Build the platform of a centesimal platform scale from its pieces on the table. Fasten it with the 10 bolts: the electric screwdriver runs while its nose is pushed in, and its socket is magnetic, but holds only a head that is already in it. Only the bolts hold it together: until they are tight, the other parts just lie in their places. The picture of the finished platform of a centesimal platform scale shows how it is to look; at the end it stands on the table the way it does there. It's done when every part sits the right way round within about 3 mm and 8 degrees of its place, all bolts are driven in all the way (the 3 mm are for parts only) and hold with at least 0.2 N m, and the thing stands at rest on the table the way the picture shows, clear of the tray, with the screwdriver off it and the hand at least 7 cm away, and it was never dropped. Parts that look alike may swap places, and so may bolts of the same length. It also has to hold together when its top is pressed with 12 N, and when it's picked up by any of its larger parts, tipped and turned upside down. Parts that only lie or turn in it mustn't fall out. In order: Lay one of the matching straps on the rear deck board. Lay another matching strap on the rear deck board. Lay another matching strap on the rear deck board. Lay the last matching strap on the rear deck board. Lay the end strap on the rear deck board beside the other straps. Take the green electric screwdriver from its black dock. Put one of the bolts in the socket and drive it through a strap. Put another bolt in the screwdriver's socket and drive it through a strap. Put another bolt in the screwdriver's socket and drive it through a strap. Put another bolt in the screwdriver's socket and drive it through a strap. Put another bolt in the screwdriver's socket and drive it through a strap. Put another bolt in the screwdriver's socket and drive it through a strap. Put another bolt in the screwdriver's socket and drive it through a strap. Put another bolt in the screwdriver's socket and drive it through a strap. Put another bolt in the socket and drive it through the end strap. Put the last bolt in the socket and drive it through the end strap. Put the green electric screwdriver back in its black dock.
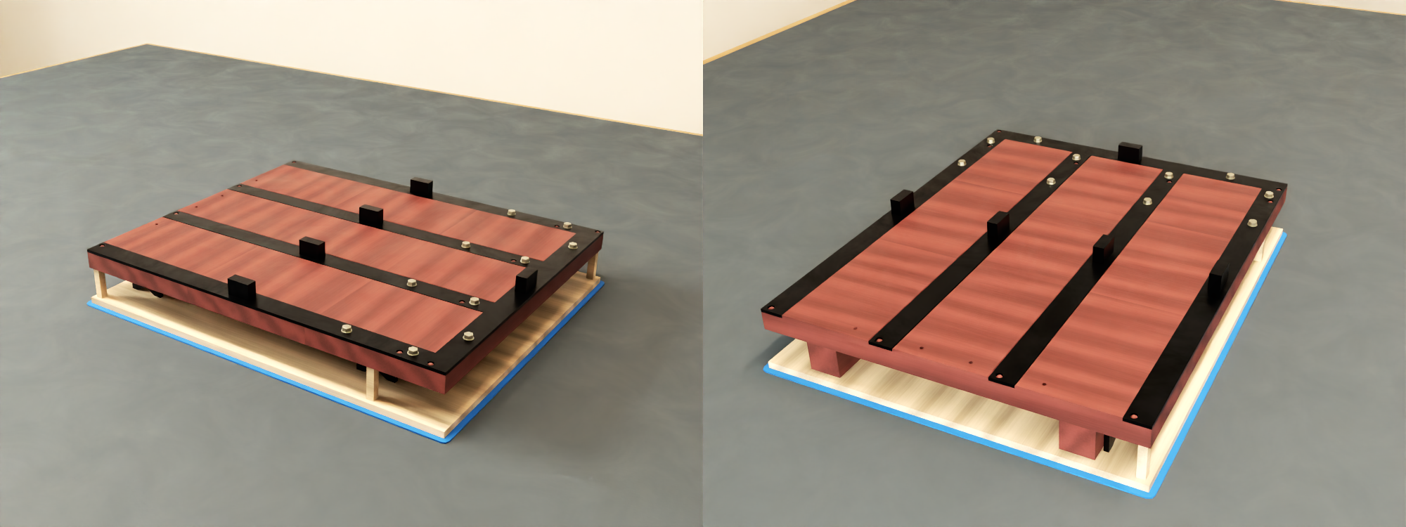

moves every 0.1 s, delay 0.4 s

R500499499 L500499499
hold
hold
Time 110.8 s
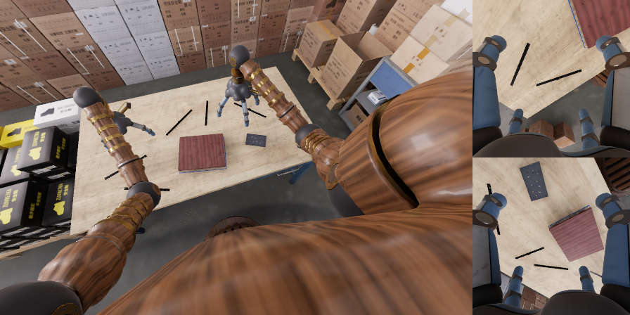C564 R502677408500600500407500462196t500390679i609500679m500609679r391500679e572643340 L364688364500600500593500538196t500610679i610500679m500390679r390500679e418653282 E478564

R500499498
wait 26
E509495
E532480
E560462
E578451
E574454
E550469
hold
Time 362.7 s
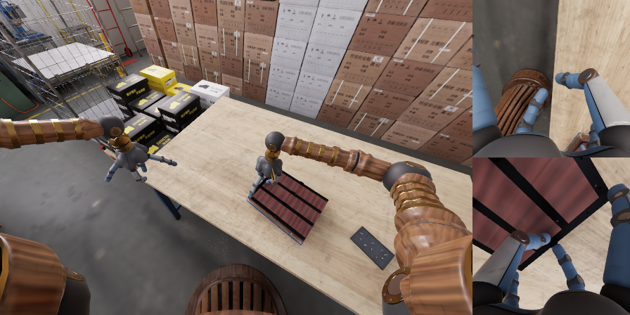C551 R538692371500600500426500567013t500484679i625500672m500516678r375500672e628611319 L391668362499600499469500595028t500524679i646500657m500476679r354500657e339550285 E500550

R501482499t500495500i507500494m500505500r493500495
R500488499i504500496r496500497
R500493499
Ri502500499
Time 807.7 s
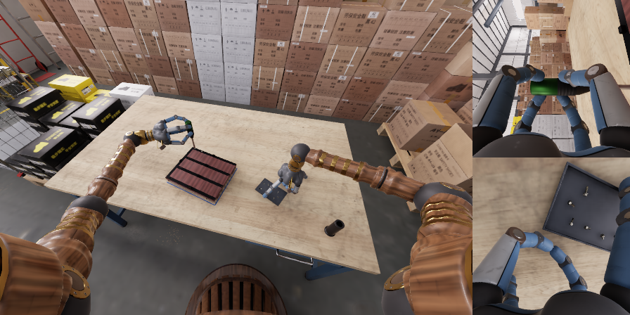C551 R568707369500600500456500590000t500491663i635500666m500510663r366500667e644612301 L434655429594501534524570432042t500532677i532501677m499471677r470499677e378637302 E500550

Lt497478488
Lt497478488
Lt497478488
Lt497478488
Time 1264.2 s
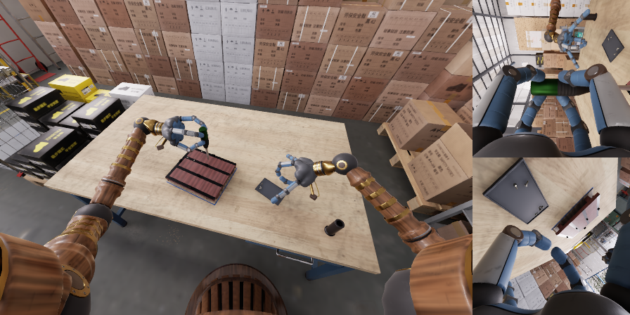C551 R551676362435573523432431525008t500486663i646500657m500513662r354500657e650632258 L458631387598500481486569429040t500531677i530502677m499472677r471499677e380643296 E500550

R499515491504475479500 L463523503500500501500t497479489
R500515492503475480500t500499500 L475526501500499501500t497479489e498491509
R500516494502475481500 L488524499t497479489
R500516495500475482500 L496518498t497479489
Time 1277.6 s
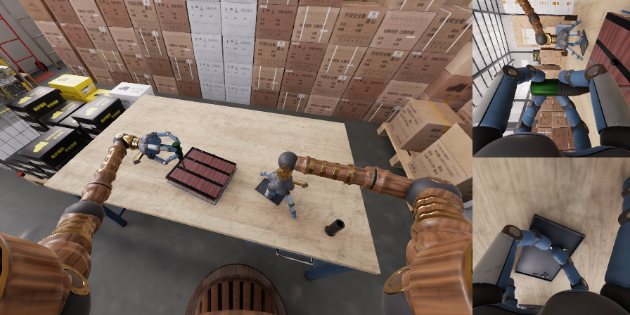C551 R553708357500600500412500452010t500485663i641500661m500515663r359500661e640613306 L427653388599501483487569429040t500531677i530502677m499472677r471499677e376639298 E500550

R500488501i503500497 Lt497479489
R498483505i503500497 Lt497479489
R496482508i503500497 Lt497479489
R495485508i503500497 Lt497479489
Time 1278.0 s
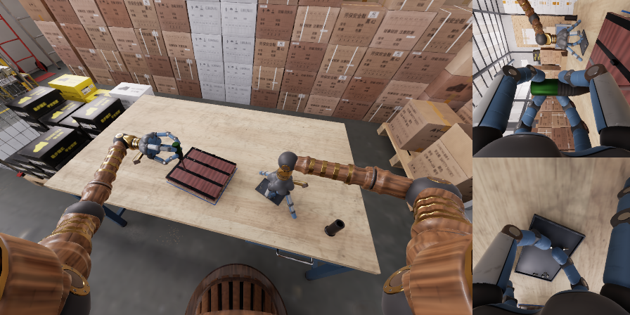C551 R553708357500600500412500452010t500485663i641500662m500515663r355500658e640612306 L427653388599501483487569429040t500531677i530502677m499472677r471499677e376639298 E500550

R496488507i503500497 Lt497479489
Lt497479489
Lt497479489
Lt497479489
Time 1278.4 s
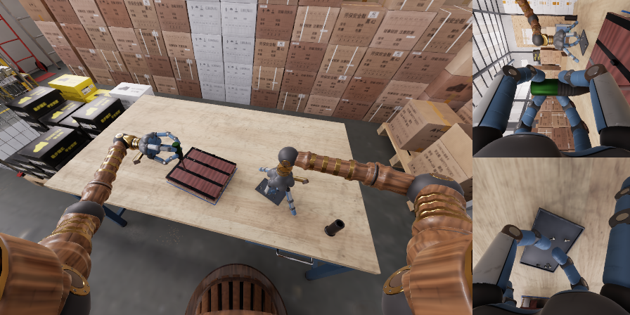C551 R552702360500600500412500452010t500485663i639500663m500515663r354500658e640610308 L427653388599501483487569429040t500531677i530502677m499472677r471499677e376639298 E500550

Ri506500495 Lt497479489
R500499499 Lt497479489
Lt497479489
Ri505500496 Lt497479489
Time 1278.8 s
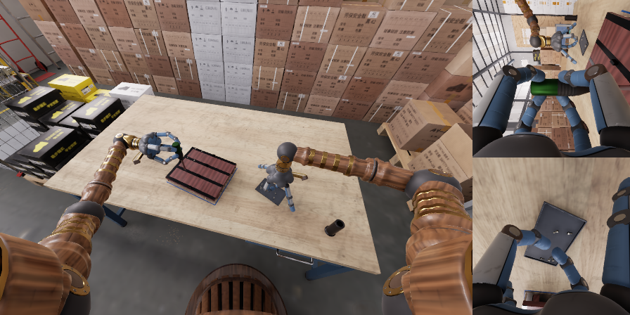C551 R551699361500600500412500452010t500485663i637500665m500515663r354500658e639608310 L427653388599501483487569429040t500531677i530502677m499472677r471499677e376639298 E500550

Ri505500496 Lt497479489
Ri505500496 Lt497479489
Ri504500496 Lt497479489
Lt497479489
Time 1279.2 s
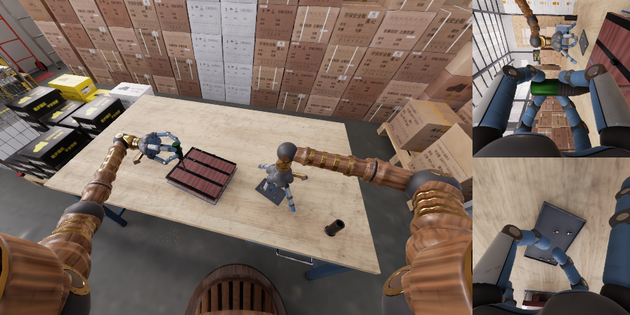C551 R551699361500600500412500452010t500485663i639500663m500515663r354500658e639609310 L427653388599501483487569429040t500531677i530502677m499472677r471499677e376639298 E500550

Lt497479489
Lt497479489
Lt497479489
Lt497479489
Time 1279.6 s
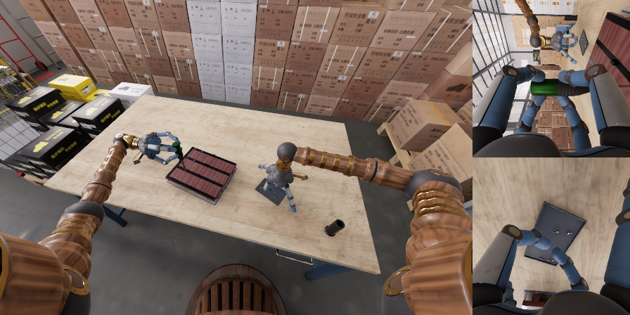C551 R551699361500600500412500452010t500485663i644500659m500515663r354500658e639608310 L427653388599501483487569429040t500531677i530502677m499472677r471499677e376639298 E500550

Lt497479489
Lt497479489
Lt497479489
Lt497479489
Lt497479489
Lt497479489
Lt497479489
Lt497479489
Lt497479489
Lt497479489m519530481
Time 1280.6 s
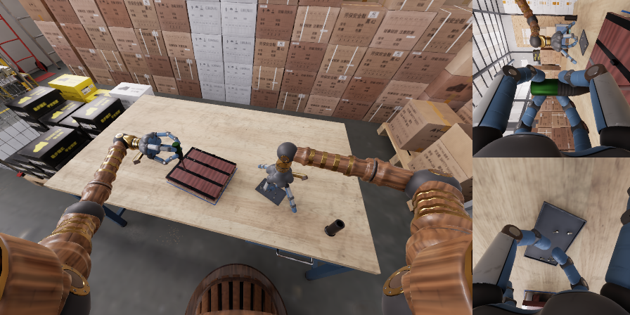C551 R551699361500600500412500452010t500485663i646500658m500515663r354500658e639608310 L427653388599501483487569429040t500531677i530502677m499472677r471499677e376639298 E500550

Lt497479489
Lt497479489
Lt497479489
Lt497479489
Lt497479489
Lt497479489
Lt497479489
Lt497479489
Lt497479489
Lt497479489
Lt497479489
Lt497479489
Lt497479489
Lt497479489
Lt497479489
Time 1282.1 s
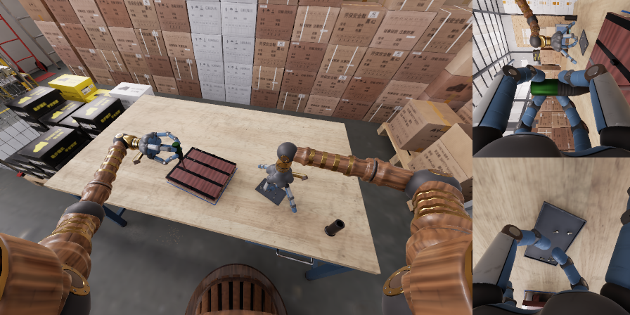C551 R551699361500600500412500452010t500485663i646500658m500515663r354500658e639608310 L427653388599501483487569429040t500531677i530502677m499472677r471499677e376639298 E500550

Lt497479489
Lt497479489
Lt497479489
Lt497479489
Lt497479489
Lt497479489
Lt497479489
R501500499500502500500 Lt497479489
R502503498500506500500 Lt497479489
R503507496500511500500 Lt497479489
R503511495500515500500 Lt497479489
R503513495500516500500e498513493 Lt497479489
R504513495501514500500 Lt497479489
R503513496501510499500 Lt497479489
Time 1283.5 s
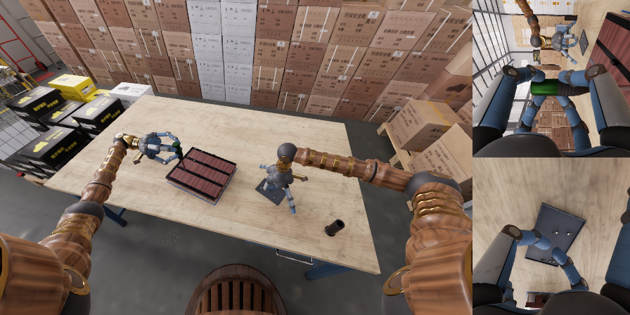C551 R551700361500600500409500457010t500485663i646500658m500515663r354500658e639609309 L427653388599501483487569429040t500531677i530502677m499472677r471499677e377639298 E500550

R502510498500506500500 Lt497479489
R501507500500502500500 Lt497479489
R500506499 Lt497479489
R500505498 Lt497479489
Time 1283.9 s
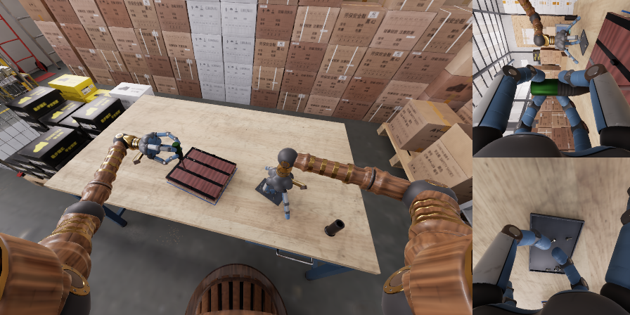C551 R552707359500600500402500480010t500485663i646500658m500515663r354500658e639616304 L427653388599501483487569429040t500531677i530502677m499472677r471499677e376639298 E500550

R501504498 Lt497479489
Lt497479489
Rt500499501 Lt497479489
Rt500502501m500498501 Lt497479489
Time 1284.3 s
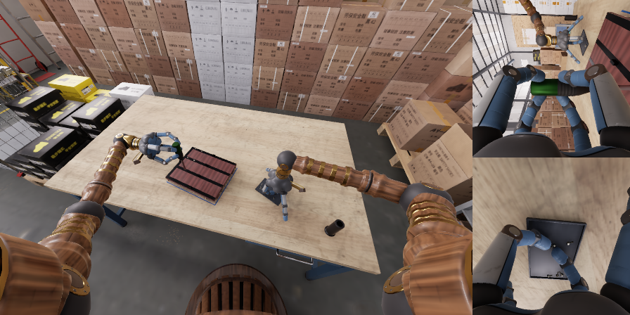C551 R552709359500600500402500482009t500486663i646500658m500514662r354500658e638618304 L427654388599501483487569429040t500531677i530502677m499472677r471499677e377639298 E500550

Rt500504501m500497501 Lt497479489
Rm500497501 Lt497479489
Rt500503502m500497502 Lt497479489
Rt500503502m500497502 Lt497479489
Rm500497502 Lt497479489
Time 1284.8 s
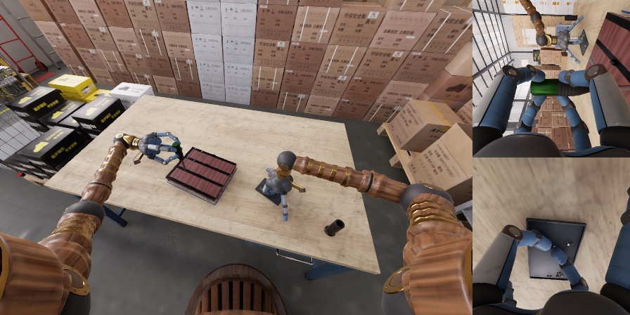C551 R553709360501600500402501482005t500488662i646500658m500512661r354500658e638618304 L427654388599501483487569429040t500531677i530502677m499472677r471499677e377639298 E500550

Rt500499500m500499500r500500501 Lt497479489
Rt500500499i495500504m500499498r504500504 Lt497479489
Ri494500505r506500505 Lt497479489
Ri494500505m500499500r507500506 Lt497479489
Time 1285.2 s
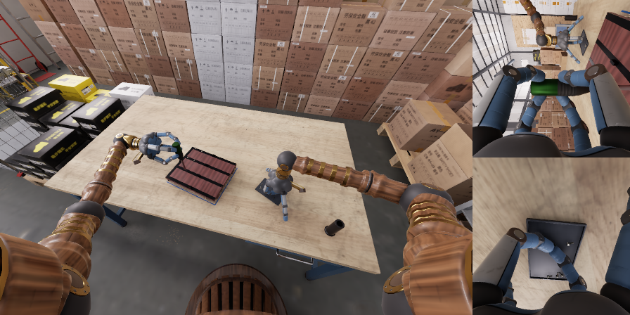C551 R553709360501600500402501482000t500493662i646500658m500508662r354500658e638618304 L427654388599501483487569429040t500531677i530502677m499472677r471499677e377639298 E500550

Rt500500501i495500504m500499501r505500504 Lt497479489
Ri495500504r505500504 Lt497479489
Ri495500504 Lt497479489
Lt497479489
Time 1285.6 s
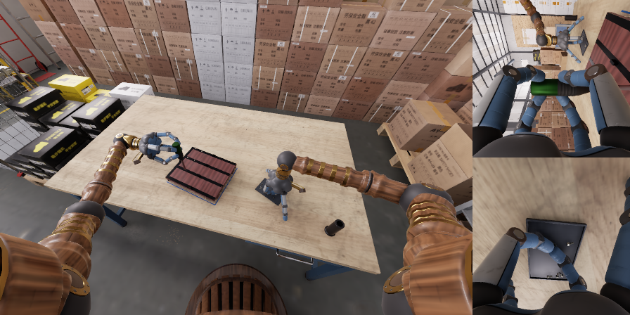C551 R553709359501600500402501482000t500493661i640500662m500508661r360500662e638618304 L427654388599501483487569429040t500531677i530502677m499472677r471499677e377639298 E500550

R500502499 Lt497479489
R500501499 Lt497479489
R500500499 Lt497479489
R500498499 Lt497479489
R500497499 Lt497479489
R500495499t500501499m500499499 Lt497479489
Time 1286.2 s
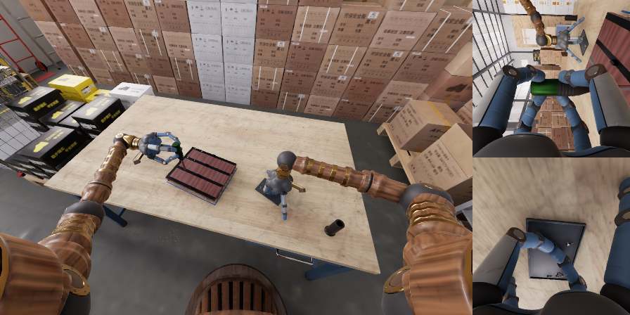C551 R552709359501600500402501482000t500492662i637500665m500508661r363500665e638618304 L427654388599501483487569429040t500531677i530502677m499472677r471499677e377639298 E500550

R501493499 Lt497479489
R501492499 Lt497479489
R501493499t500501500 Lt497479489
R501495499 Lt497479489
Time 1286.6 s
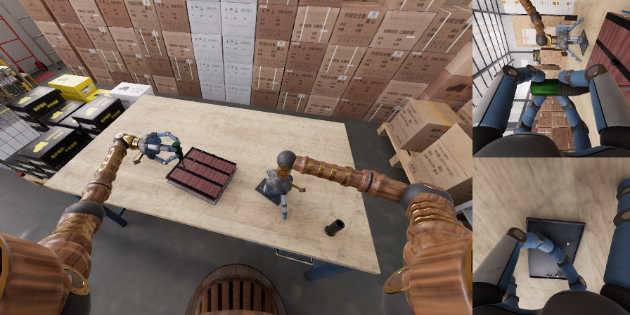C551 R552709359501600500402501482000t500492662i635500666m500508662r364500666e638618304 L427653388599501483487569429040t500531677i530502677m499472677r471499677e376639298 E500550

R500496499 Lt497479489
Lt497479489
Lt497479489
Lt497479489
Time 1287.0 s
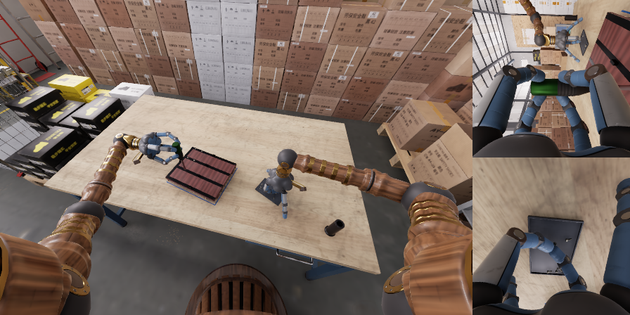C551 R552705359501600500402501482000t500492662i635500667m500508662r364500666e639616304 L427653388599501483487569429040t500531677i530502677m499472677r471499677e376639298 E500550

Lt497479489
Lt497479489
Lt497479489
Lt497479489
Lt497479489
